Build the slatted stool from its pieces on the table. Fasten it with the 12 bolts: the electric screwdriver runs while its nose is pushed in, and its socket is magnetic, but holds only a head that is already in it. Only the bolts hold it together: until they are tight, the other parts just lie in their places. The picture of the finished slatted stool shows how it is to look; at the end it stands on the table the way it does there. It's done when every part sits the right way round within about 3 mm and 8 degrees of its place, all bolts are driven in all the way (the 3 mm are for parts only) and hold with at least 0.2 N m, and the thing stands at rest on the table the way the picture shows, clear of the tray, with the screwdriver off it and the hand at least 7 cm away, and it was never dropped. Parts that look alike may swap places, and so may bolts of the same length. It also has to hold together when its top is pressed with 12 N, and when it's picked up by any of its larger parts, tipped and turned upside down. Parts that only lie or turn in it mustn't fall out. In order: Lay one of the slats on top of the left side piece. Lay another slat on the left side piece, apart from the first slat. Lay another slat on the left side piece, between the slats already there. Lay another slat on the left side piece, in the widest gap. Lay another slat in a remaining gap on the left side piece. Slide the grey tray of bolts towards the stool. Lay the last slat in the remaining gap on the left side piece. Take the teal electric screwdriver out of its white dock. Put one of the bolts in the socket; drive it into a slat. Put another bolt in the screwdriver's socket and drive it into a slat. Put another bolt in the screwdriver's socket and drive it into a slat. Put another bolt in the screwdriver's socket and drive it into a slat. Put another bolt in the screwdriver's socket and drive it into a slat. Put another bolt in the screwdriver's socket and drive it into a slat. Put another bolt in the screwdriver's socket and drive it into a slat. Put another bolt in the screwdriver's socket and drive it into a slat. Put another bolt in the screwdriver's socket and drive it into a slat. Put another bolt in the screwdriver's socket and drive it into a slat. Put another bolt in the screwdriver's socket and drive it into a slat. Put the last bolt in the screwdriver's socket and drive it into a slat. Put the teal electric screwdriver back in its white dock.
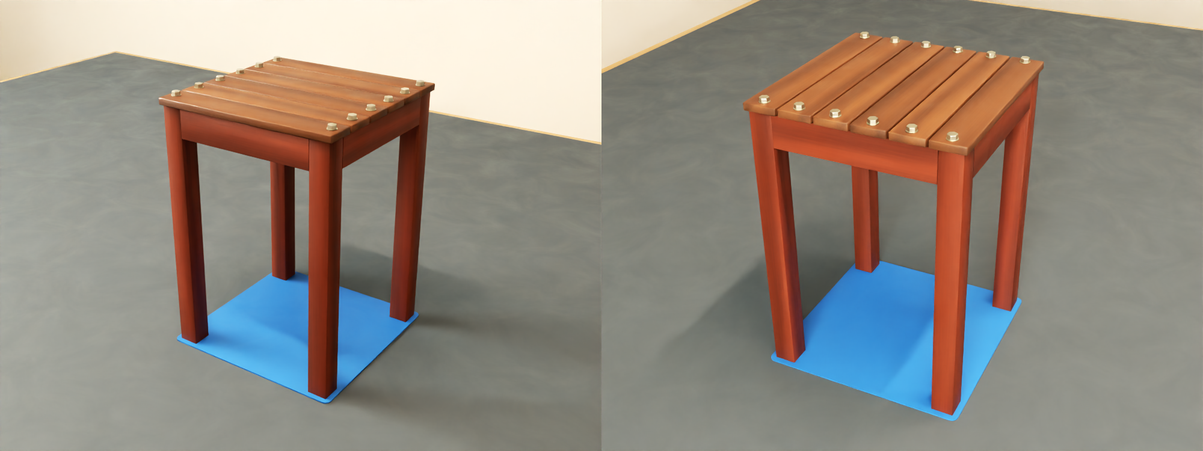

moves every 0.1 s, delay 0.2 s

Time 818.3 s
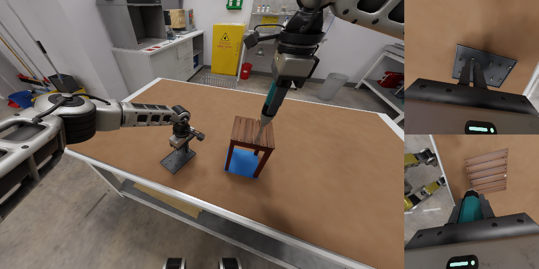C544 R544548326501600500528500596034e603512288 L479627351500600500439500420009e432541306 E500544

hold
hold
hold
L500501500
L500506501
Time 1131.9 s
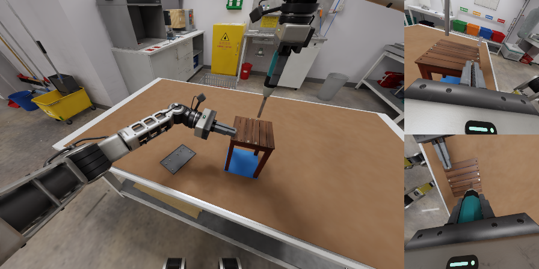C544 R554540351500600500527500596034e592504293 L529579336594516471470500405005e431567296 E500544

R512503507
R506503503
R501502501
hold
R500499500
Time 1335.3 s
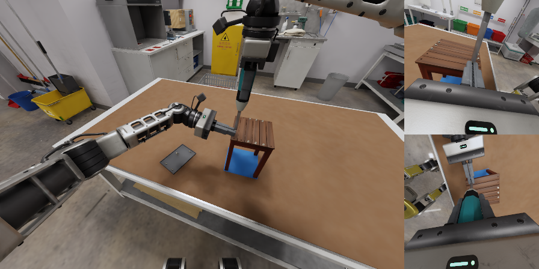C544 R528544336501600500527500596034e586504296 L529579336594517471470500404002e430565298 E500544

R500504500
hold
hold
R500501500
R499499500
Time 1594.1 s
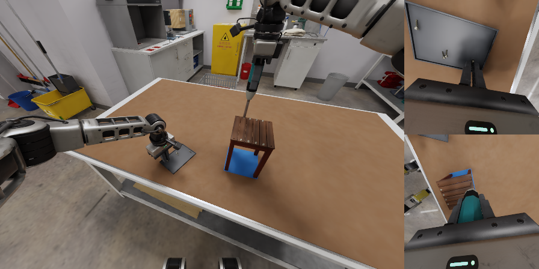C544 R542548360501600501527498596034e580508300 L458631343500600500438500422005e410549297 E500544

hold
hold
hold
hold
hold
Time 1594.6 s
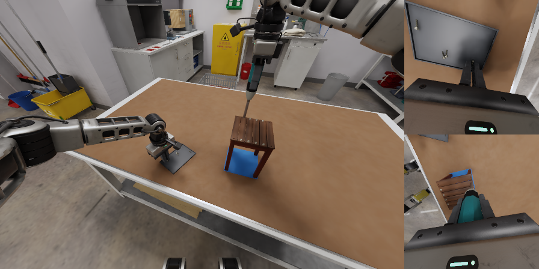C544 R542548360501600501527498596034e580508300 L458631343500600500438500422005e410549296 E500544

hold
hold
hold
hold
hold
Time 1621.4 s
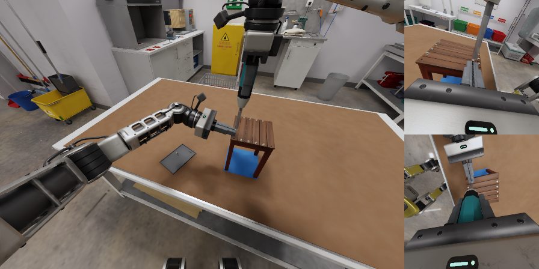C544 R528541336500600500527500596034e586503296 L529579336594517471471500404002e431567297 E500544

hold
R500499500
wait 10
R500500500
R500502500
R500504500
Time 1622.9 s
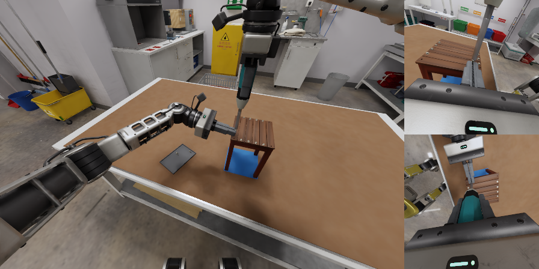C544 R528542336501600501527499596034e586503296 L529579336594517471471500404002e431567297 E500544

R500505500
R500508500
hold
R500505500
hold
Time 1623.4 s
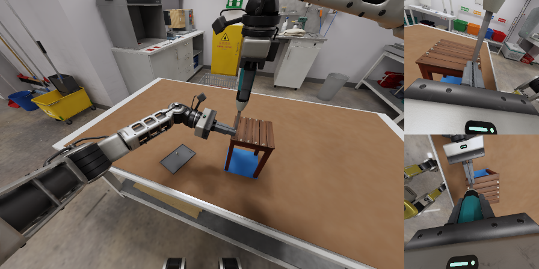C544 R528543336501600501527498596034e586504296 L529579336594517471471500404002e431567297 E500544

R499504500
hold
hold
R499500500
R499499500
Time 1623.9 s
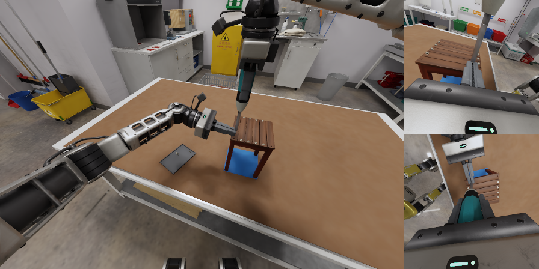C544 R528544336502600501527498596034e586504296 L529579336594517471471500404002e431567297 E500544

R499499500
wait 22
L500503500500500501514
L500503500500500501508
hold
hold
hold
R500500500
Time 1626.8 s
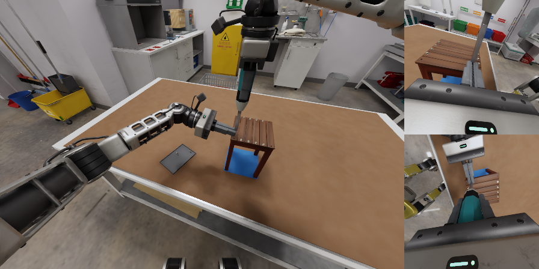C544 R528543336502600501527498596034e586504296 L529579336594517471471500404002e431567297 E500544

hold
R501499500
R500497500
R500495501
R500493501
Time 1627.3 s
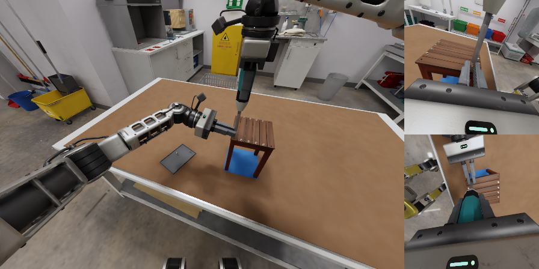C544 R528543336501600501527499596034e586504296 L529579336594517471471500404010e431567297 E500544

R500492500
R501491501
R504492502
R509493505
R518495509e508495494
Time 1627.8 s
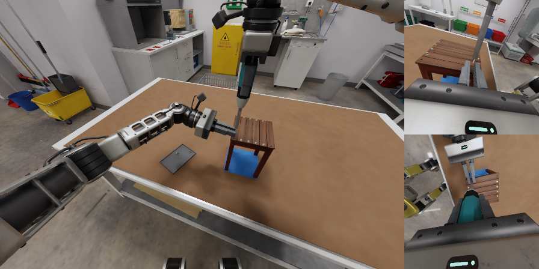C544 R528540336501600501527499596034e585503296 L529579336594517471471500404010e431567297 E500544

R526497513
R534499516
R539501518e514503493
R540501519
R539500518500500500500
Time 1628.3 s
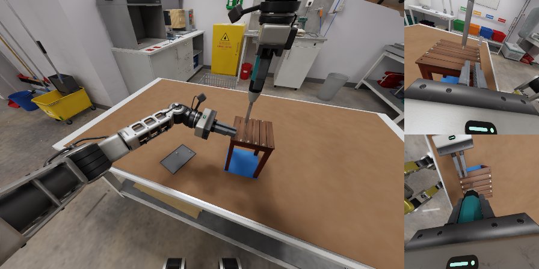C544 R541539342501600501527499596034e591503293 L529579336594517471471500404010e431567297 E500544

R539501517
R536501516
R528501513500500501500
R519502509
R510502505
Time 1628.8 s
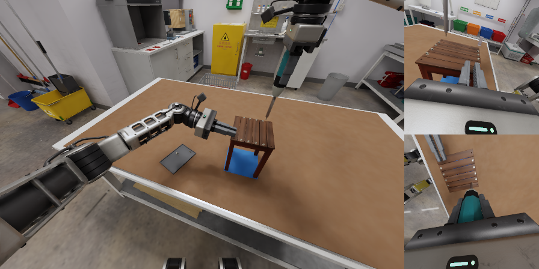C544 R563540352500600500527500596034e595505291 L529579336594517471471500404010e431567297 E500544

R504502502
hold
hold
hold
hold
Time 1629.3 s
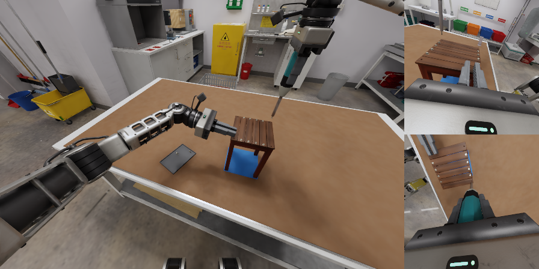C544 R565541353500600500527500596034e596506291 L529579336594517471471500404010e431567297 E500544

hold
hold
hold
hold
hold
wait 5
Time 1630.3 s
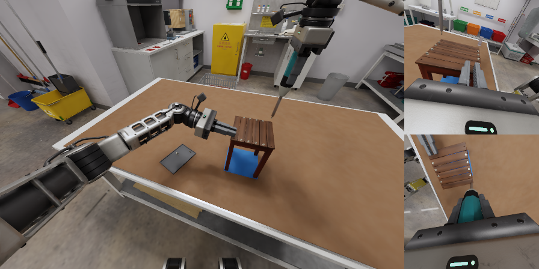C544 R565541353500600500527500596034e596506291 L529579336594517471471500404010e431567297 E500544

hold
hold
hold
hold
hold
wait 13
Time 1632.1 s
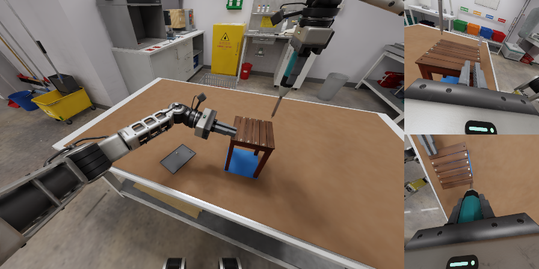C544 R565541353500600500527500596034e596506291 L529579336594517471471500404010e431567297 E500544

hold
hold
hold
hold
hold
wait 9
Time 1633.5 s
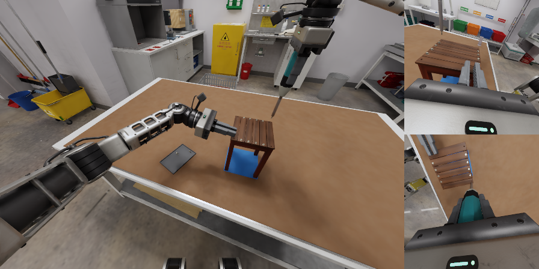C544 R565541353500600500527500596034e596506291 L529579336594517471471500404010e431567297 E500544

hold
hold
hold
hold
hold
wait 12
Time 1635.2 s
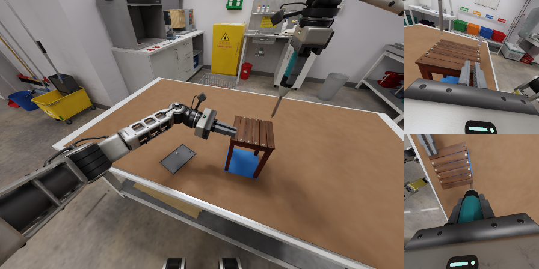C544 R565541353500600500527500596034e596506291 L529579336594517471471500404010e431567297 E500544

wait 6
L499503500
L499501500
L499498500
L499496500
L499494500
R500499499 L498495500
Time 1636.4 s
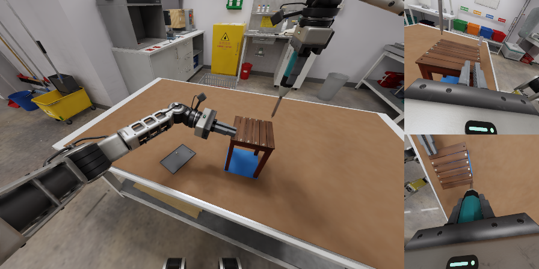C544 R565541353500600500527500596034e596506291 L529579336594517471471500404010e430567297 E500544

R500500499 L497496501
R499502500 L494496502
R499504500 L491496503
R499504500 L488497504500499501500
R500504500 L486498504499498502500
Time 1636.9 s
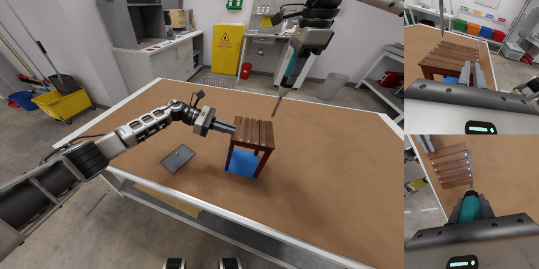C544 R565542353500600500527500596034e596507291 L527576337594518471471500404010e429565297 E500544

R499503500 L485502505498497504500
R499502500 L484507505497495507504
L484511506496492510500
R500500499 L484515507496490513500
R500500499 L483518507495489514500
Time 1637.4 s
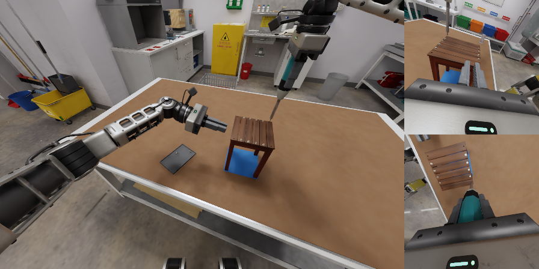C544 R565544353500600500527500596034e597508291 L519578339594525476477494403014e421563296 E500544

L483518507495489514500e481485499
L482518507495489515500
L482517508494489515500
L482517507494489514504
R499499500 L482517507495489514500
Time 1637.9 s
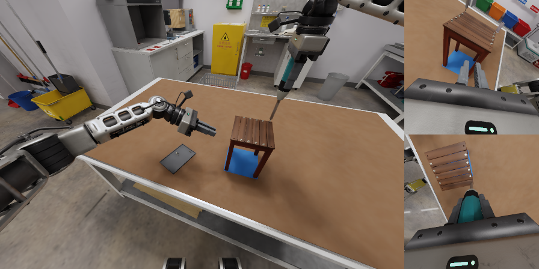C544 R565545353500600500527500596034e597508291 L509588344586550493503481402014e412555295 E500544

L482518507495489515500
L482518506495489515500
L481518506495488515500
L481517506494488515500
L481517506494489515500
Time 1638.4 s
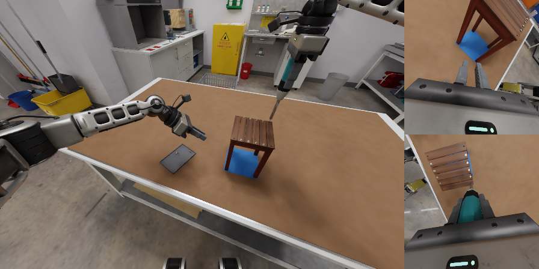C544 R565545353500600500527500596034e597508291 L499598347570571504529476407018e408547296 E500544

L482517506495489514500
L481517506495489514500
L480516505495489515504
L481516505494489515500
L481516505494489515500
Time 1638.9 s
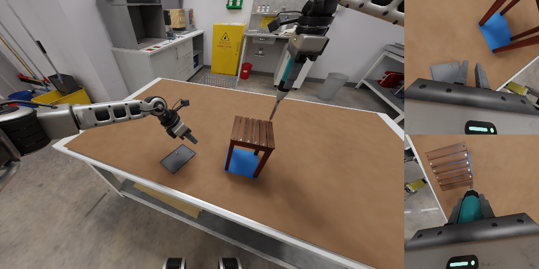C544 R565545353500600500527500596034e597508291 L489607350548588508554478419022e411541299 E500544

L480517505495489515500
L480516505495489515500
L481516505495489515500
L482515505495489514503
L483514504495489513500
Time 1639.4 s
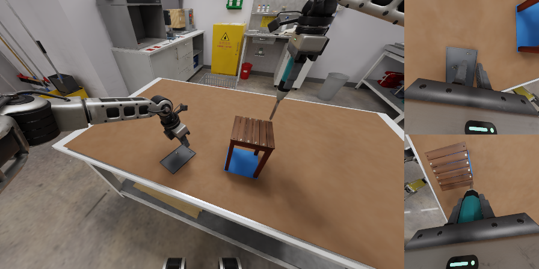C544 R565545353500600500527500596034e597508291 L479615353523597506572487432022e418539302 E500544

L484513503496491512494
L488511502497494509500
L492510501498496506500
L496508500499497503500
L498507500
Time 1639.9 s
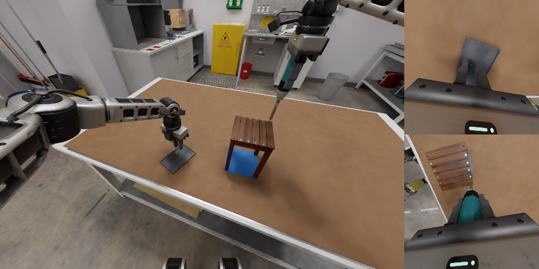C544 R565545353500600500527500596034e597508291 L471622355502600500584498446019e426540305 E500544

L499506500
L500505500
hold
hold
hold
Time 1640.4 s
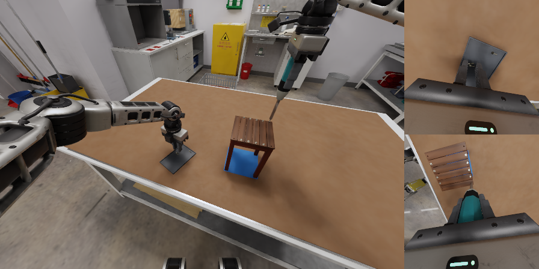C544 R565545353500600500527500596034e597508291 L471625355500600500585500447019e427542305 E500544

hold
hold
hold
hold
hold
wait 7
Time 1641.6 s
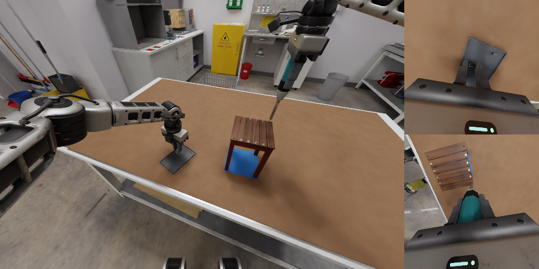C544 R565545353500600500527500596034e597508291 L471625355500600500585500447019e427542305 E500544

hold
hold
hold
hold
hold
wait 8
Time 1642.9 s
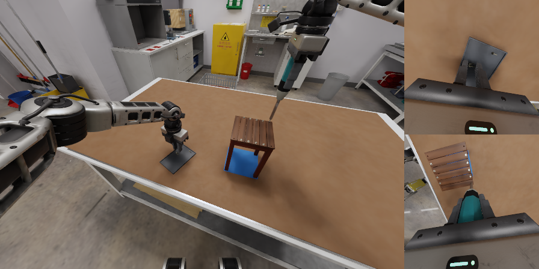C544 R565545353500600500527500596034e597508291 L471625355500600500585500447019e427542305 E500544

hold
hold
hold
hold
hold
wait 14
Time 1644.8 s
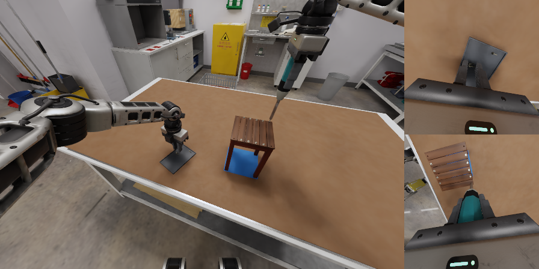C544 R565545353500600500527500596034e597508291 L471625355500600500585500447019e427542305 E500544

hold
hold
hold
hold
hold
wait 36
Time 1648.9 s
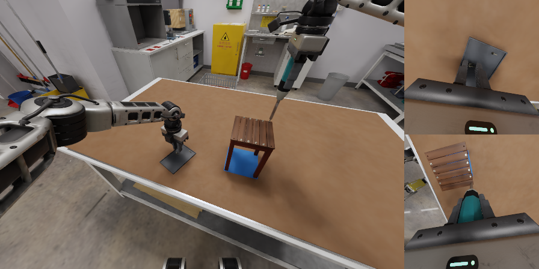C544 R565545353500600500527500596034e597508291 L471625355500600500585500447019e427542305 E500544

hold
hold
hold
hold
hold
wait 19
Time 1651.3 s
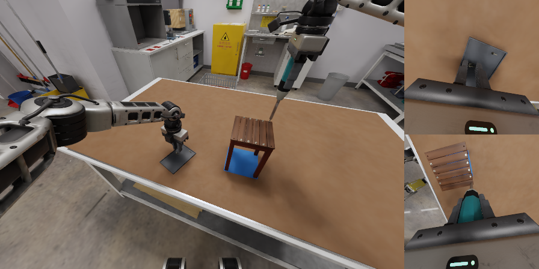C544 R565545353500600500527500596034e597508291 L471625355500600500585500447019e427542305 E500544

hold
hold
hold
hold
R499500500
R499501500500500499500
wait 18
R500500500
R500502500
R500503500
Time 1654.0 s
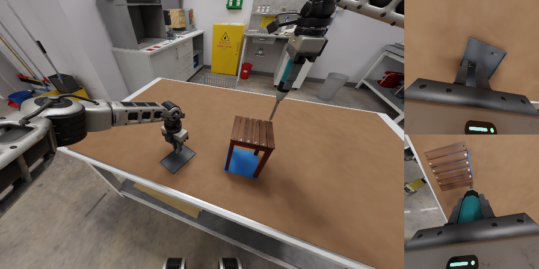C544 R565545353501600500527500596034e597508291 L471625355500600500585500447019e427542305 E500544

hold
hold
hold
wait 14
R500501500
R500505500
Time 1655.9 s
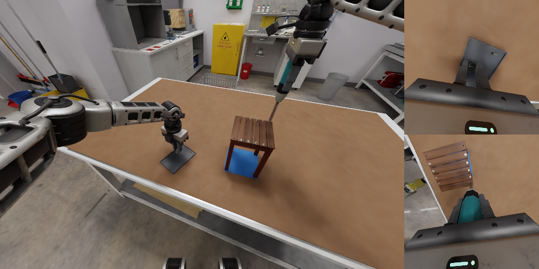C544 R565547353501600500527500596034e597508291 L471625355500600500585500447019e427542305 E500544

R500508500
R500506500
hold
hold
hold
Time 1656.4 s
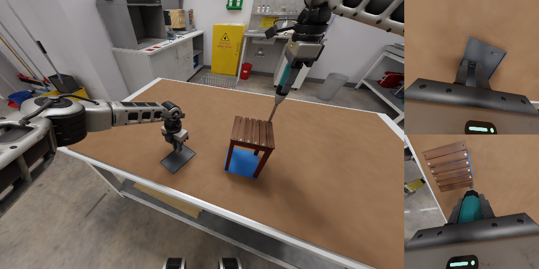C544 R565548354501600500527500596034e597509292 L471625355500600500585500447019e427542305 E500544

hold
hold
hold
hold
hold
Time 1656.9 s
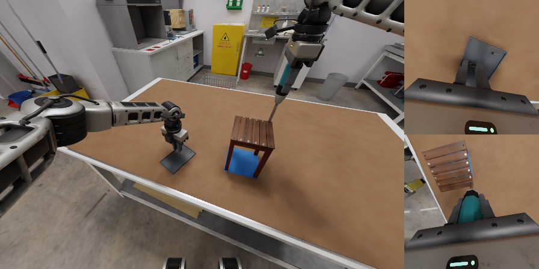C544 R565548354501600500527500596034e597509292 L471625355500600500585500447019e427542305 E500544

hold
hold
hold
hold
hold
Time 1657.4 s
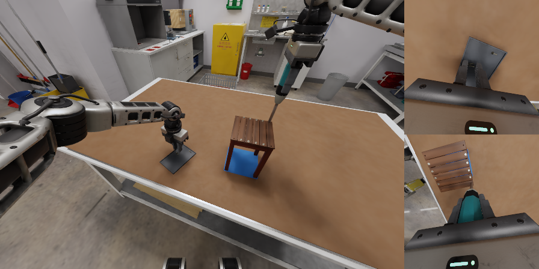C544 R565548354501600500527500596034e597509292 L471625355500600500585500447019e427542305 E500544

hold
hold
hold
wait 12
R500504501 L500501500
R500505501 L500502500
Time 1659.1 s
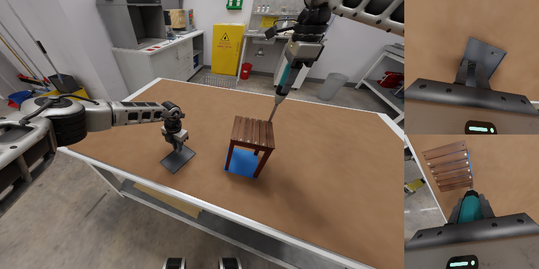C544 R565548354501600500527500596034e597509291 L471625355500600500585500447019e427542305 E500544

L500504500
L500504501
R500505500 L500505501500499500500
L500505500
L500505500
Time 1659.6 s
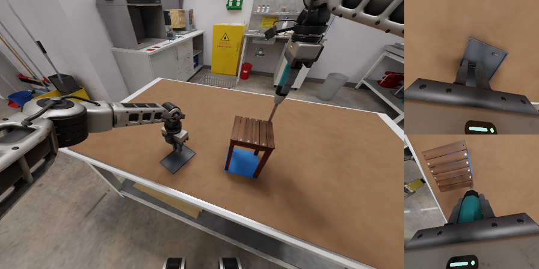C544 R564549354501600500527500596034e597509292 L471627355500600500585500447019e428543305 E500544

R501505501 L500504500
R501506501 L500503500500499500500
L500502500
hold
hold
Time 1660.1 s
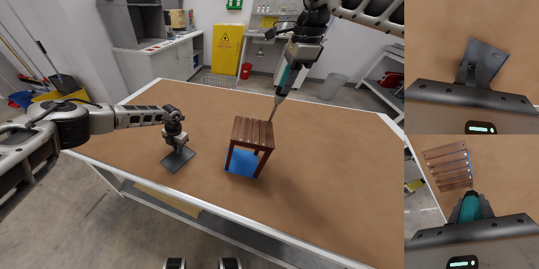C544 R565549354501600500527500596034e597510292 L470628355500600500586500449019e428544305 E500544

hold
hold
hold
hold
hold
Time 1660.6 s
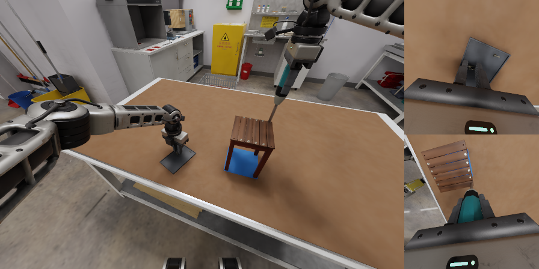C544 R565549354501600500527500596034e597510292 L470629355500600500586500449019e428544305 E500544

hold
hold
hold
hold
hold
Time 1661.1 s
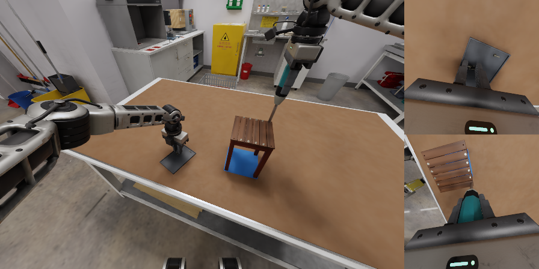C544 R565549354501600500526500597034e597510292 L470628355500600500586500449019e428544305 E500544

hold
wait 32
L500502500
L501505500500501500500
L501507500500502500500
L500506500
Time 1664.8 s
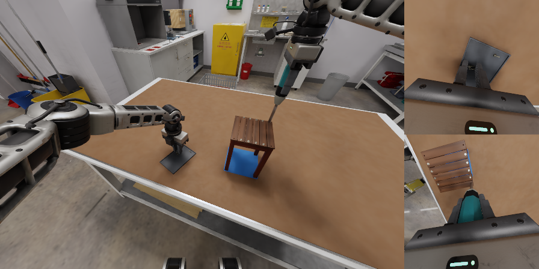C544 R565549354501600500527500596034e597510292 L471629355500600500586500448019e428544305 E500544

hold
hold
hold
hold
hold
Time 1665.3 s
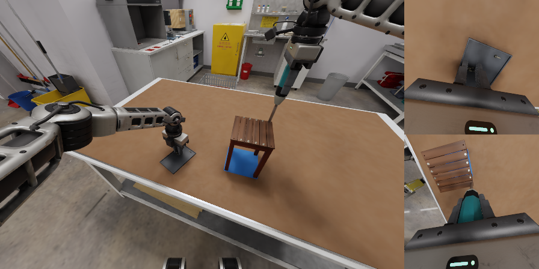C544 R565549354501600500527500596034e597510292 L471631355500600500585500447019e429545305 E500544

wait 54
L500500500500500500497
hold
hold
L500500501500500500497
hold
hold
hold
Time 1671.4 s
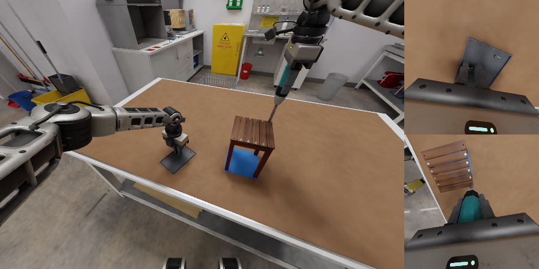C544 R565549354501600500527500596034e597510292 L470631355500600500585500447015e429545305 E500544

L501501501
hold
L502501501
L502500502
L503500504
L504500505
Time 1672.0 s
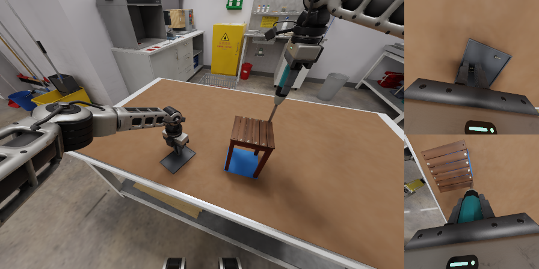C544 R565549354501600500527500596034e597510292 L471631355500600500585500447015e430545305 E500544

L505500505
L504500504
L503500504
L503500504
L503500503
